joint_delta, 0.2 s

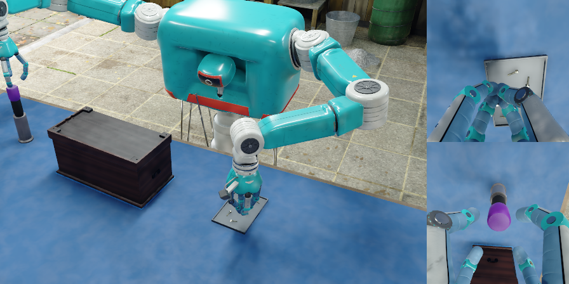R joints 75 96 -62 87 103 -97 -125, 433 -540 223, 0 0 -100, -72 69 0, 60, tips 0 -37 123, 37 0 123, 0 36 123, -37 0 123. L joints 79 59 -77 98 -91 81 2, 489 248 60, 0 0 -100, 59 -81 0, 0, tips 0 5 124, 7 0 124, 0 -5 124, -6 0 124. Torso joints 349. Base. Camera 1286 546 837, -75 -36 -56, -43 90 0

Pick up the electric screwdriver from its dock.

R486503497508500518500501t500500500i500500500m500500500r500500500 Lt500483488i476500483m500522483r523500484 B500500500
